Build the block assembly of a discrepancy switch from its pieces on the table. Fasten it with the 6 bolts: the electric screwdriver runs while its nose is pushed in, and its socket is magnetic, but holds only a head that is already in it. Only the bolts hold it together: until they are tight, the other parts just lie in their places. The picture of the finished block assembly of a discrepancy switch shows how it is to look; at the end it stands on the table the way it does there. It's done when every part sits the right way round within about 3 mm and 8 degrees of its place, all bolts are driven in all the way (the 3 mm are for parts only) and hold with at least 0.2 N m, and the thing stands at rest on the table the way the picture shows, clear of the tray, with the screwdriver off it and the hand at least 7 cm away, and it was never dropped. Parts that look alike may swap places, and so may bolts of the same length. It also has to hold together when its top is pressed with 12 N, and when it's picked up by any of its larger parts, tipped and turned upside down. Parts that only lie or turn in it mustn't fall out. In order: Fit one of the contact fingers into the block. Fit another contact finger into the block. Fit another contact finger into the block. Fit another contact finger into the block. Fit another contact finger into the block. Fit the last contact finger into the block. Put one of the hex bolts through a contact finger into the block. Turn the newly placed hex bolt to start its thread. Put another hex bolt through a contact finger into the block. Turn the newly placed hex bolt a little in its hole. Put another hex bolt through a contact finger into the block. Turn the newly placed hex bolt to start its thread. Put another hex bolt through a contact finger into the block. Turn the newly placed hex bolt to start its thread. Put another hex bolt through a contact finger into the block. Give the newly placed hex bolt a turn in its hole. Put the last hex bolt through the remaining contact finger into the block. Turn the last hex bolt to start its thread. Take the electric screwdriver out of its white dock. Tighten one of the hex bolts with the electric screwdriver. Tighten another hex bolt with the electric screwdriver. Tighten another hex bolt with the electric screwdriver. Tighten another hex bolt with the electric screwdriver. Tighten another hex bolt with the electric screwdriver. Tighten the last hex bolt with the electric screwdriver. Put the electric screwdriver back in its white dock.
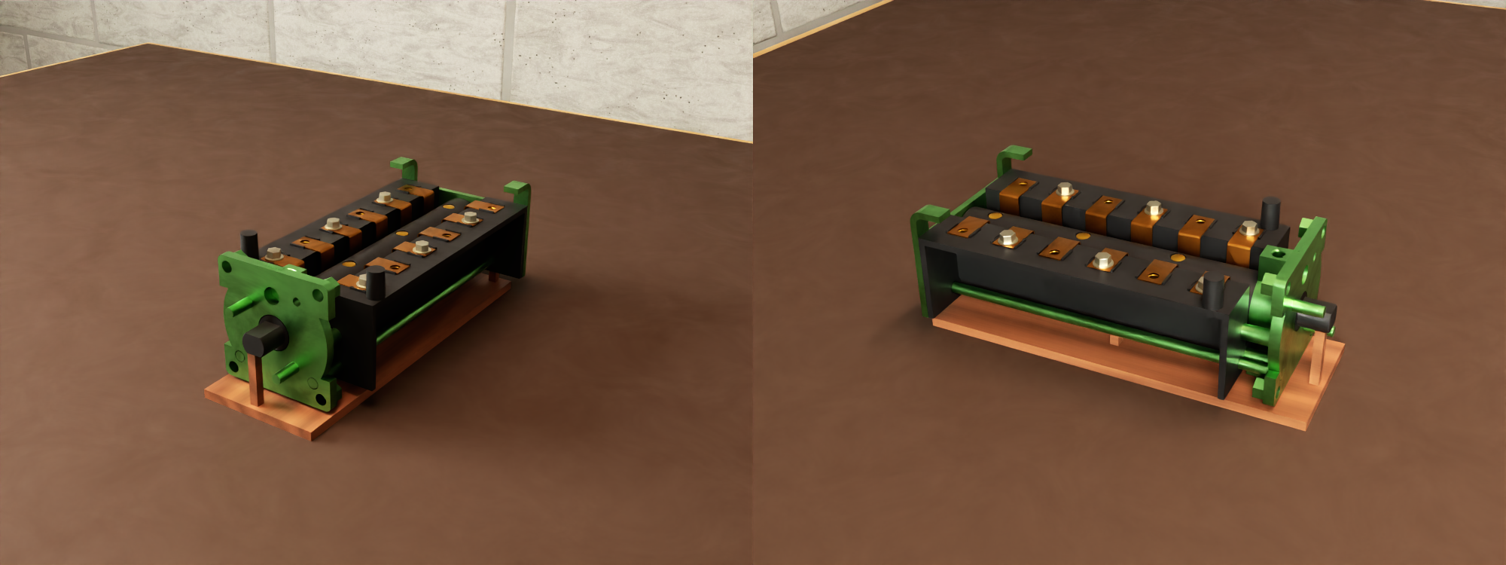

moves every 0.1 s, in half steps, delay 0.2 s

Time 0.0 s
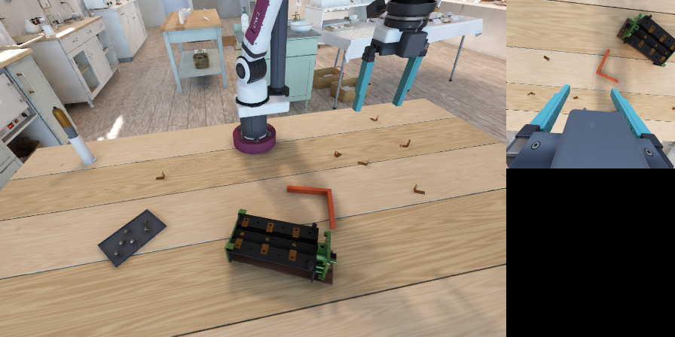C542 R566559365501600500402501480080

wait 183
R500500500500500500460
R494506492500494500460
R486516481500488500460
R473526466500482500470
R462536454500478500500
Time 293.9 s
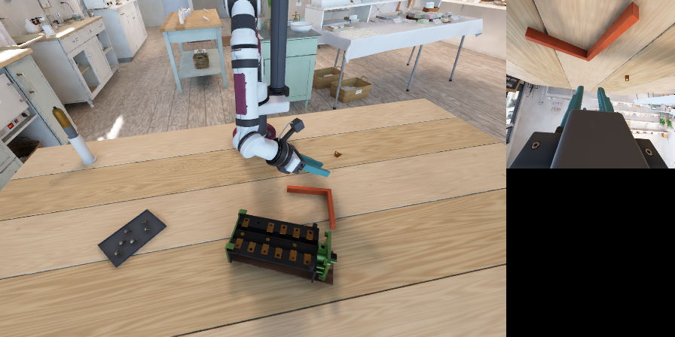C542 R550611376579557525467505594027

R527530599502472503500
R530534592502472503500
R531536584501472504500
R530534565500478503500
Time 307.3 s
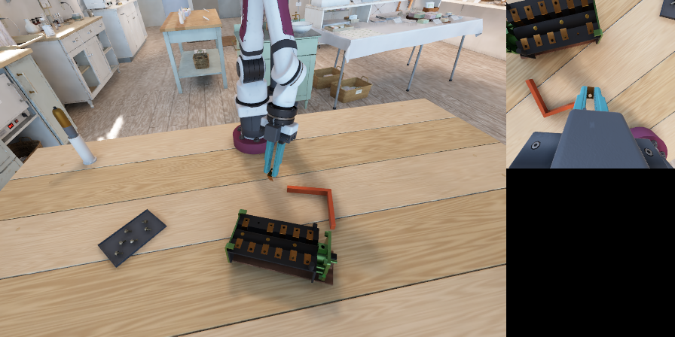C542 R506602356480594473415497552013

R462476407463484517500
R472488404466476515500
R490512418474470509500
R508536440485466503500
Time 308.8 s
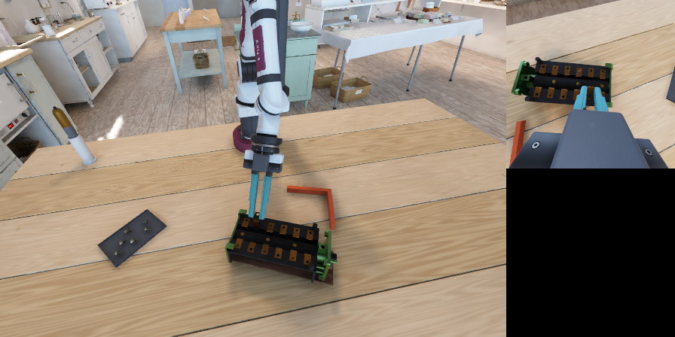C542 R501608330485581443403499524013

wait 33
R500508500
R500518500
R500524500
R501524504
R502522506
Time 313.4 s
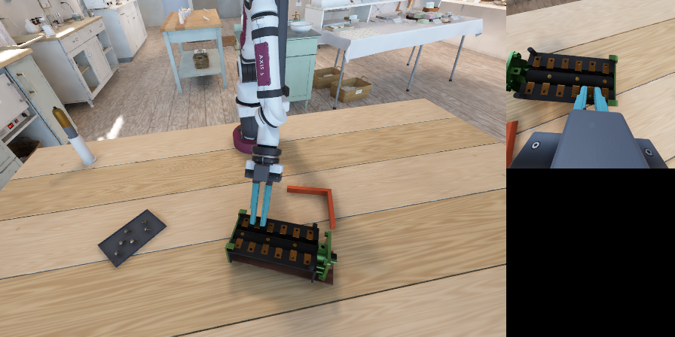C542 R501616331486580442403500523013

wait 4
R500500500500500500514
R500500500500500500503
hold
R500500500500500500494
hold
R500500500500500500497
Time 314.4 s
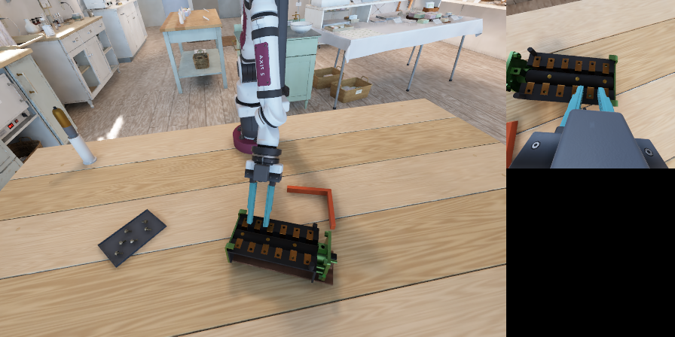C542 R501616331486580442403500523018

hold
hold
hold
hold
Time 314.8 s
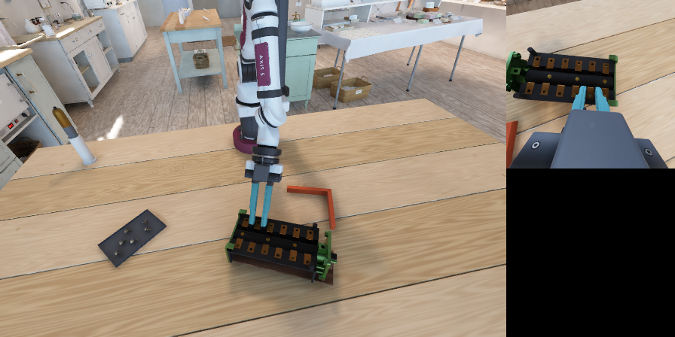C542 R501616331486580442403500523017

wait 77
R500496500
R500490500
R500482500
R500476500500500500504
R497472500501498502500
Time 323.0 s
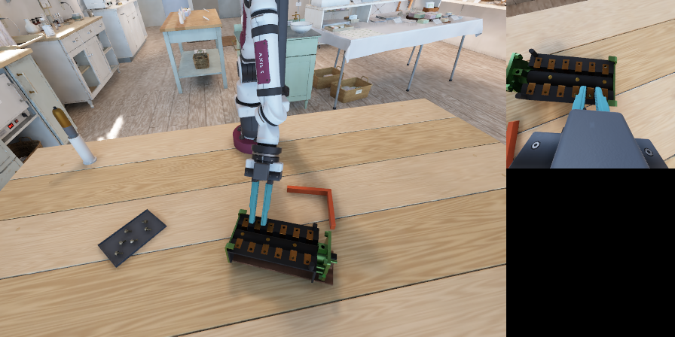C542 R501613331486580442403500523017

R496472501504496505500
R489474498507494507500
R485480496509490506500
R481486494510490507500
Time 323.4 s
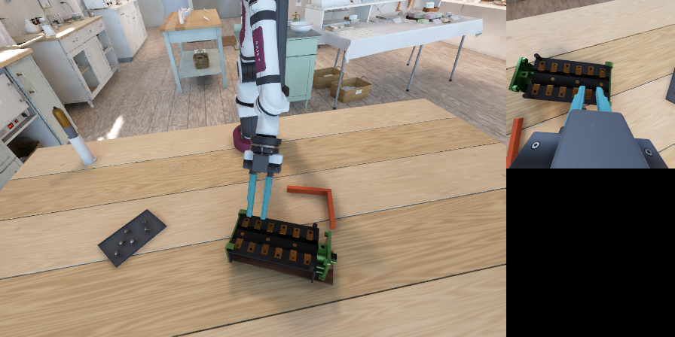C542 R500607331485582444402496521021

R478492494510490510500
R474496494510488510500
R469496495510488507500
R465498493513488508500
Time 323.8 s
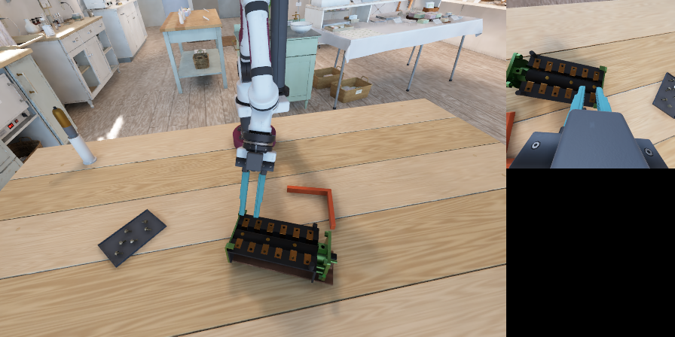C542 R495605330485585449401489512021

R460500492514488509500
R453504492515484511500
R443506492518480512500
R425512492521476512500
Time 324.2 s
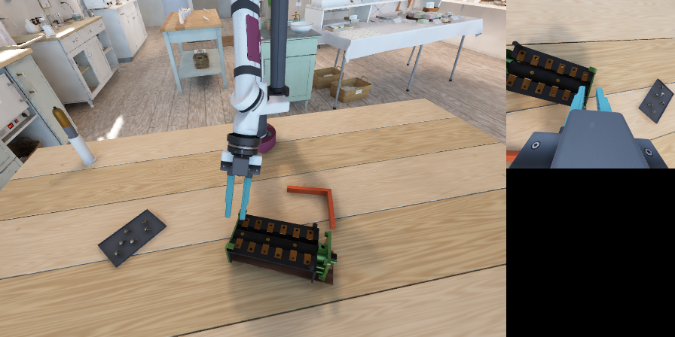C542 R486606329484589457402483500021

R414516493524472512500
R405520495527468510500
R403524496526468508500
R403524499525468507500
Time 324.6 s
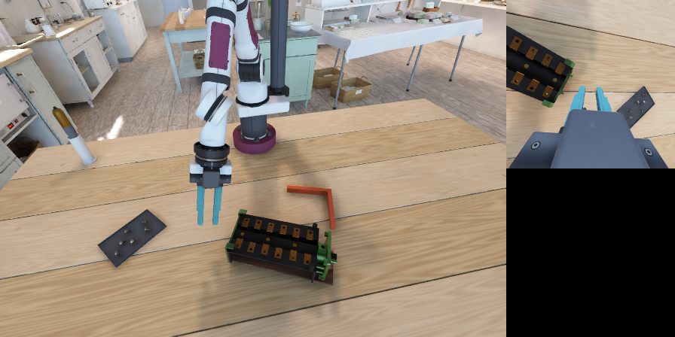C542 R468609328486595471405478476021

R402526501525466504500
R405528505523464501500
R404530508520464498500
R410528508519464496500
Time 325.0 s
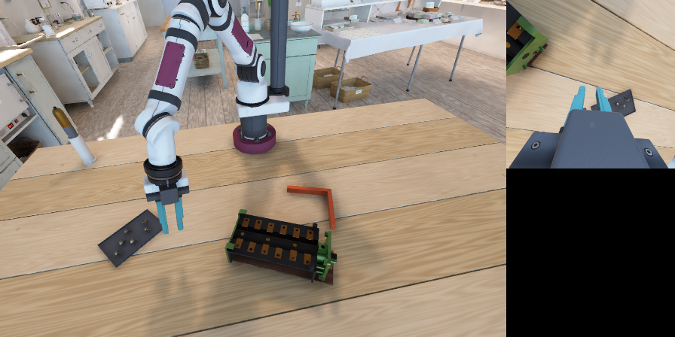C542 R446615328491599486415485449021

R417526511518466494500
R434520511514468495500
R453514507511470495500
R474508504506482495500
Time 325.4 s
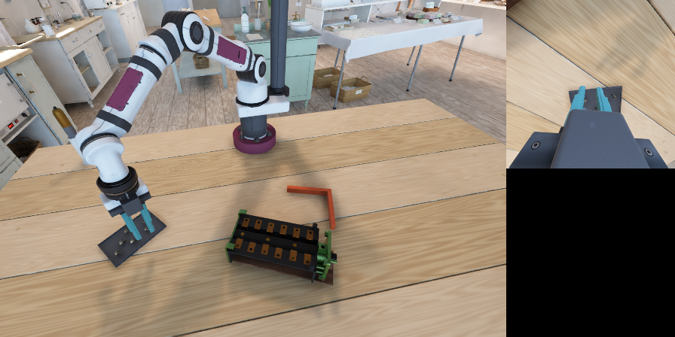C542 R429620330499600497431497427021

R491504501502494499500
hold
hold
hold
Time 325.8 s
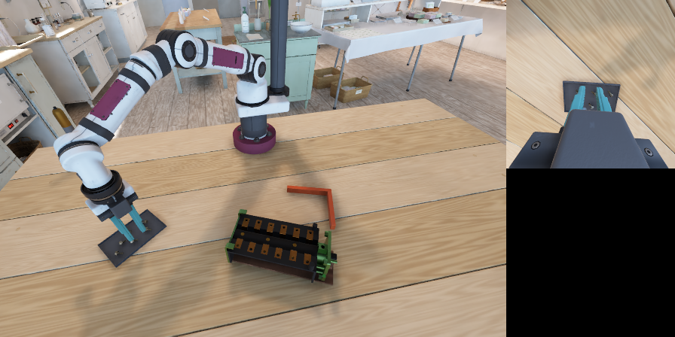C542 R426621331502600500438501422021

hold
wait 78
R498500501500498500495
R494498505501484502500
R485496511500466503500
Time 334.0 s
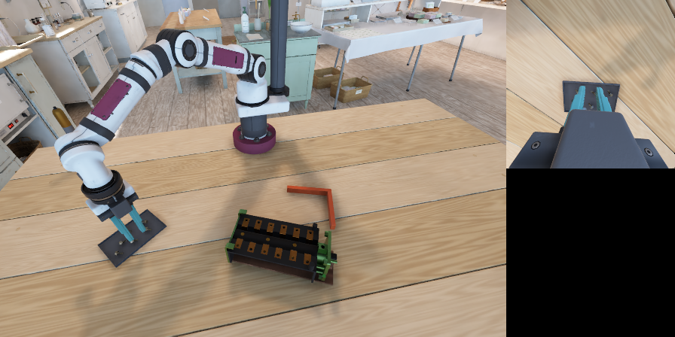C542 R425621331501600500438501421021

R472494523500444503500
R461490531501428504500
R454492536502422506500
R457500536503424508500
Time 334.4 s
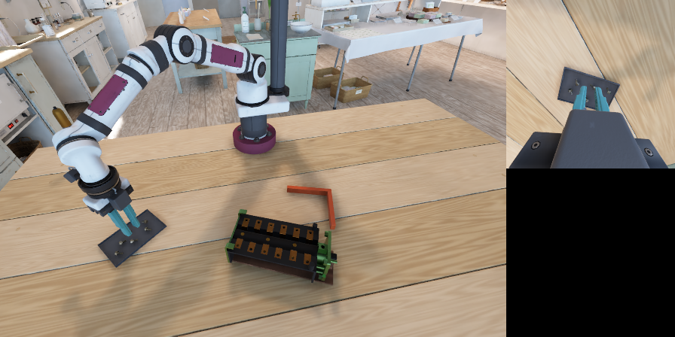C542 R419619335499600500473499404016

R468512523502444506500
R479524508502470503500
R490520503501488502500
hold
